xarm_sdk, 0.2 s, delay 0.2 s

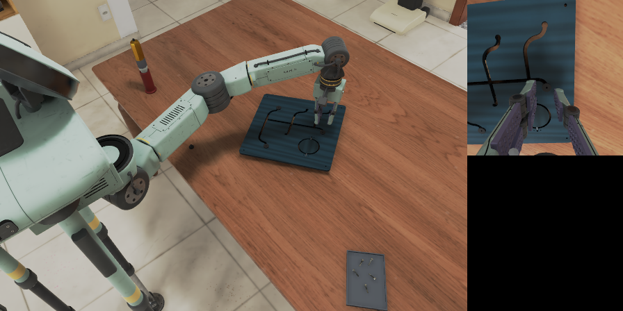R 879 -63 84, -5 2 -100, 49 -87 -4, 26. Base. Camera 178 -699 1014, 31 57 -76, 80 -58 -11
arm.set_servo_cartesian([879.0, -62.7, 83.8, -177.6, 2.0, 29.4])
arm.set_gripper_position(184)
base.move(0.0, 0.0, 0.0)

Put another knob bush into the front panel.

arm.set_servo_cartesian([879.0, -62.7, 89.8, -177.6, 2.0, 29.4])
base.move(0.0, 0.2, 0.0)
